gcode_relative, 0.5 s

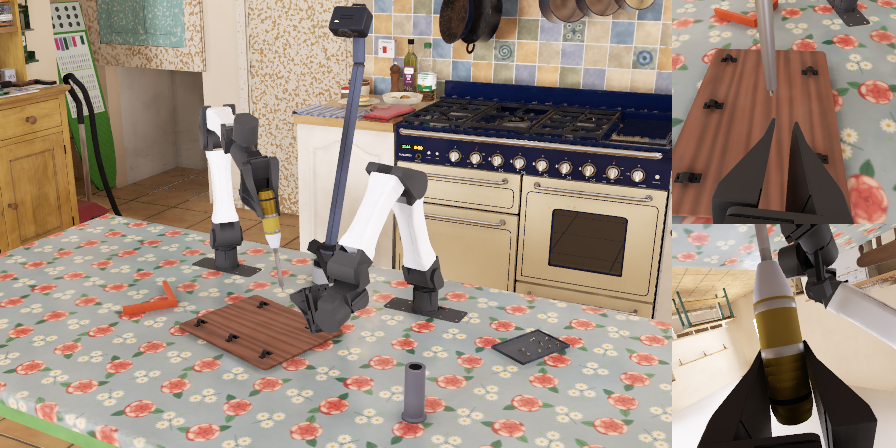R 331 35 1047, 55 76 -35, -79 61 8, 36. L 333 103 861, -18 -85 -49, -94 30 -18, 18. Camera 1764 1012 1600, -83 -47 -32, -49 87 -1

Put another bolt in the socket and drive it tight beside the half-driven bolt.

T1 G91 G1 X-0.1 Y-0.1 Z2.6 A0.0 B0.0 C0.0 S26.3
T2 G91 G1 X-34.7 Y13.1 Z-7.2 A3.1 B-31.1 C-21.5 S25.1
